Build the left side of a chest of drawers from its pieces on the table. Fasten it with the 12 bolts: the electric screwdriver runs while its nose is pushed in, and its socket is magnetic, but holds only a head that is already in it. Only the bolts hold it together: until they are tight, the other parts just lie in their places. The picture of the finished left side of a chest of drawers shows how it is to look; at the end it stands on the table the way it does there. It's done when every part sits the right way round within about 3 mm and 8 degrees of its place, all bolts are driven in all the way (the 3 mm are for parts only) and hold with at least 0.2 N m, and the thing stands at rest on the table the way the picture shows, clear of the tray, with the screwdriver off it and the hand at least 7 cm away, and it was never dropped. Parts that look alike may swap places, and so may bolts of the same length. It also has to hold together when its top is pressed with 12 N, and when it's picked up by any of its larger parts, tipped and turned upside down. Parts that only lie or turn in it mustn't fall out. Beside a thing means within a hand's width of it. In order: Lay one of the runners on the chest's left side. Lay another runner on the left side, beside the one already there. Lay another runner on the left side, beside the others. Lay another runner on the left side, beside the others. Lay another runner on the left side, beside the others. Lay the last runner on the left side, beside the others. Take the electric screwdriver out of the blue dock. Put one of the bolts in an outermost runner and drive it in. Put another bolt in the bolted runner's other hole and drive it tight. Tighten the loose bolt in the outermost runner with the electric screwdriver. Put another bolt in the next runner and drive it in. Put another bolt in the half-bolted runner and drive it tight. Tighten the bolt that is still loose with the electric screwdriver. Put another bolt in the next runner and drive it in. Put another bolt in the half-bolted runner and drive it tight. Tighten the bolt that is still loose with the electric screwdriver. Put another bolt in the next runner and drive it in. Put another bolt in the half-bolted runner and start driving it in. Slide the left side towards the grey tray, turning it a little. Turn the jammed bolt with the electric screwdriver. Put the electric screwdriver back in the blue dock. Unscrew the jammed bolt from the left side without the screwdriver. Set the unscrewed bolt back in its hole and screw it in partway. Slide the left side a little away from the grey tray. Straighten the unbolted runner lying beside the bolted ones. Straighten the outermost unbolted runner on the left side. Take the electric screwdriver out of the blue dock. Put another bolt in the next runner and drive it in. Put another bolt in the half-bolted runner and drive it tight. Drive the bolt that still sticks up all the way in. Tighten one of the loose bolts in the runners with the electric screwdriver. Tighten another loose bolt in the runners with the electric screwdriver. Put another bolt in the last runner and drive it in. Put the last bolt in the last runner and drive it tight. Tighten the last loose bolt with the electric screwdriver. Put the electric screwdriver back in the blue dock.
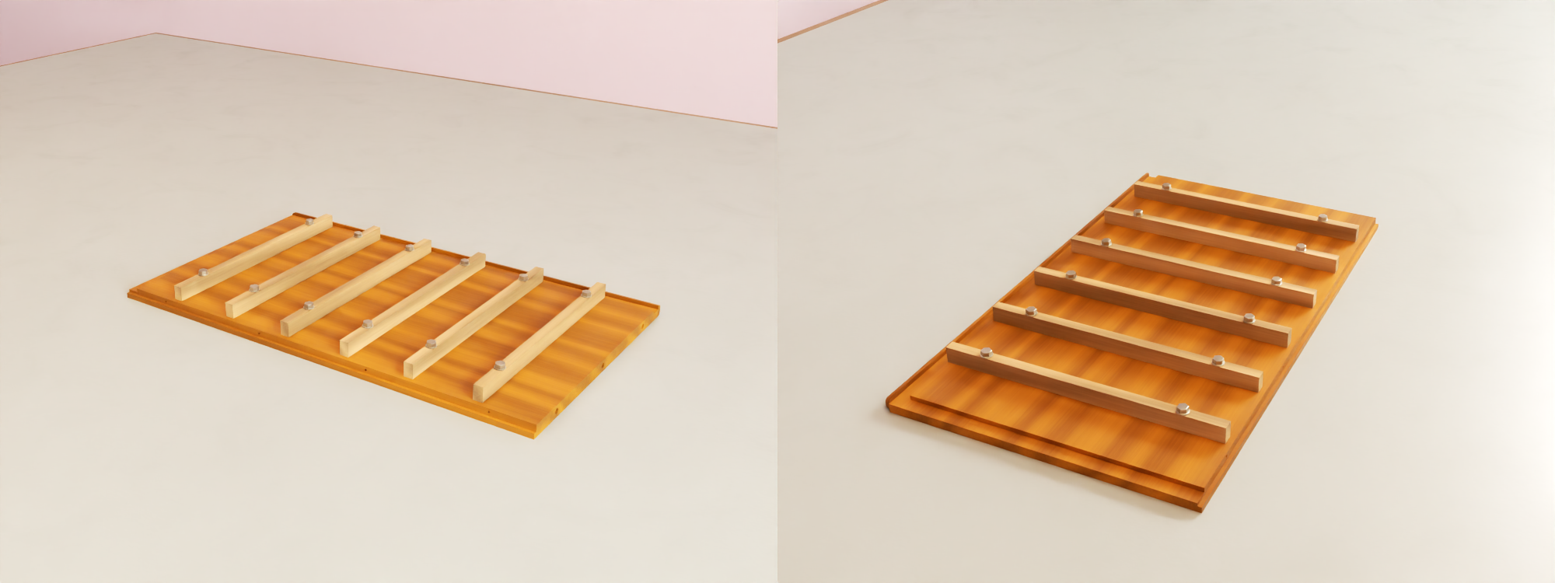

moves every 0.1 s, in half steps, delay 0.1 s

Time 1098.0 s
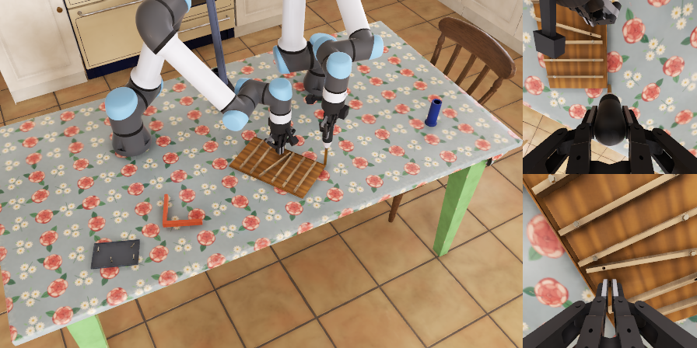C547 R512839596500600501417501444004 L553805583496600503552500585035

R500500500500494500500
R500500500500492500500
R500500500500492500500
R500500500500492500500
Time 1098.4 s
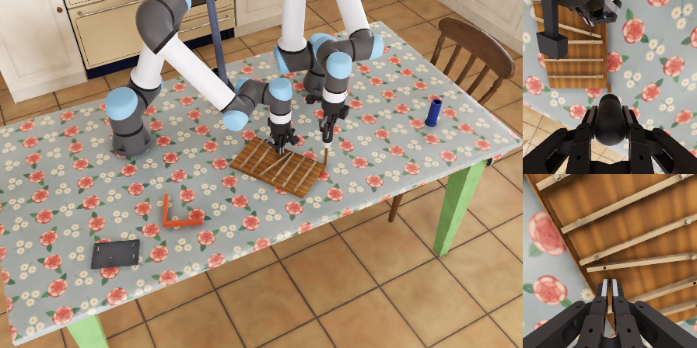C547 R512839596500600501420501440004 L553805583496600503552500585035

R500500500500492500500
R500500500500492500500
R500500500500494500500
R500500500500494500500
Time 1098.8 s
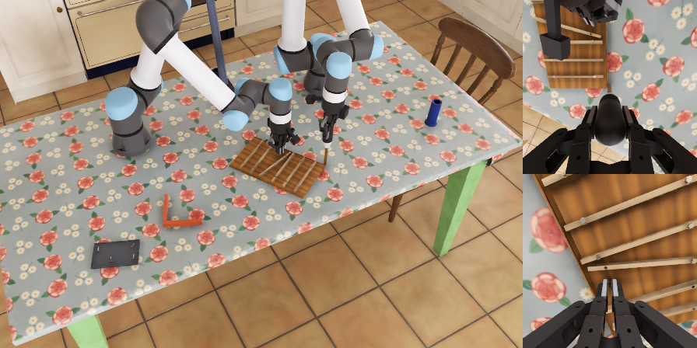C547 R512839596500600500423501436004 L553805583496600503552500585035

R500500500500492500500
R500500500500492500500
R500500500500492500500
R500500500500492500500
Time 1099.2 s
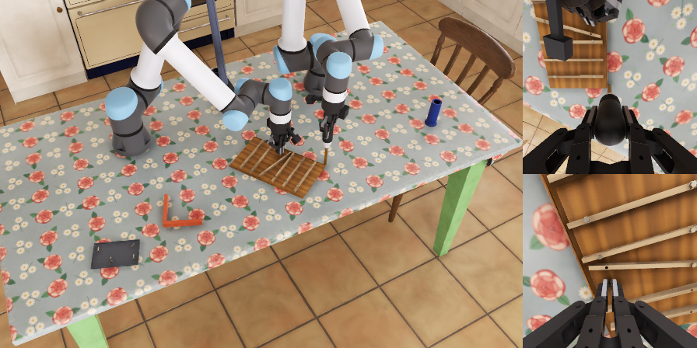C547 R512839596500600501426501432005 L553805583496600503552500585035

R500500500500494500500
R500500500500494500500
R500500500500492500500
R500500500500492500500
